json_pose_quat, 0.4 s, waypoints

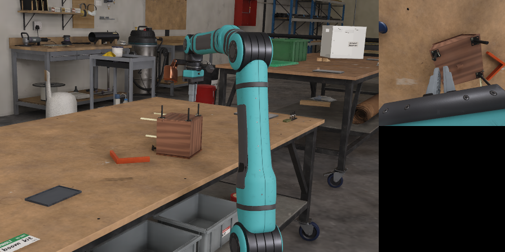R 571 -433 226, 0 4 -100, -11 99 4, 8. Base. Camera -501 1337 555, 51 -83 -21, -85 -53 3
{"arm": {"position": [0.571, -0.433, 0.226], "rotation": [0.000, -0.054, 0.998, 0.018], "gripper": 0.008}, "base": [0.000, 0.000, 0.000]}

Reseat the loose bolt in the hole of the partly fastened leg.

{"arm": {"position": [0.566, -0.432, 0.180], "rotation": [0.004, -0.096, 0.995, 0.002], "gripper": 0.009}, "base": [0.000, 0.001, 0.000]}
